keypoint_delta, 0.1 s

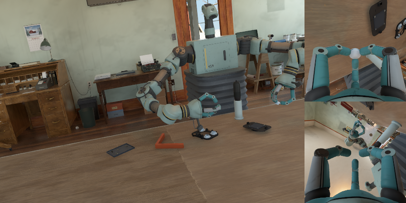R 262 346 1121, 99 0 13, -13 0 99, 23, tips 0 -20 133, 16 9 132, -17 9 132. L 560 398 1174, -46 89 -5, -70 -39 -60, 25, tips 0 20 131, 17 -10 131, -18 -10 131. Base. Camera 1247, -4 24 97, 99 15 0

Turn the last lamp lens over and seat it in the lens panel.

R499500500501501495500501504t500500500i500500500m500500500 L471493468462463501433463482t500498499i498502499m502502499 B500500500
